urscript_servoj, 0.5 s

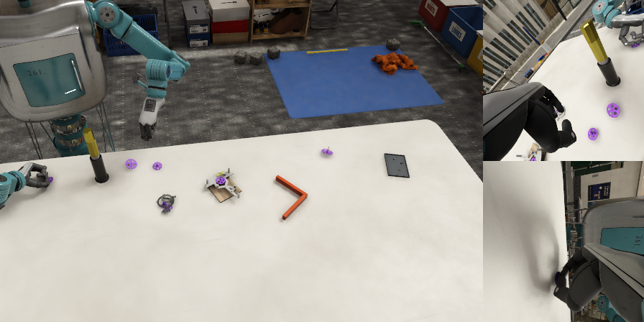R joints 51 27 -54 70 104 -100 -156, 405 -102 768, -5 68 -73, -99 5 12, 0, tips 18 38 106, 19 52 108, 7 44 70. L joints 33 43 -12 120 57 -86 0, 483 253 912, 0 0 -100, -82 58 0, 9, tips 18 -30 106, 18 -65 108, 6 -43 74. Torso joints 262. Base. Camera 1528 54 1876, -61 32 -72, 43 90 4
servoj([0.8866, 0.4672, -0.9383, 1.2230, 1.8235, -1.7512, -2.7263]) # right
rq_move(255) # right
set_thumb([0.018, 0.038, 0.106]) # right
set_index([0.019, 0.052, 0.108]) # right
set_middle([0.007, 0.044, 0.070]) # right
servoj([0.5807, 0.7533, -0.2168, 2.0879, 0.9964, -1.5092, -0.0008]) # left
rq_move(230) # left
set_thumb([0.018, -0.030, 0.106]) # left
set_index([0.018, -0.065, 0.108]) # left
set_middle([0.006, -0.043, 0.074]) # left
set_torso([0.262])
set_base([0.000, 0.000, 0.0000])

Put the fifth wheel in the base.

servoj([0.8898, 0.4764, -0.9306, 1.2505, 1.8323, -1.7565, -2.7020]) # right
set_thumb([0.019, 0.042, 0.105]) # right
set_index([0.020, 0.048, 0.106]) # right
set_middle([0.007, 0.045, 0.067]) # right
servoj([0.5804, 0.7533, -0.2163, 2.0880, 0.9968, -1.5082, -0.0018]) # left
rq_move(232) # left
set_index([0.018, -0.064, 0.107]) # left
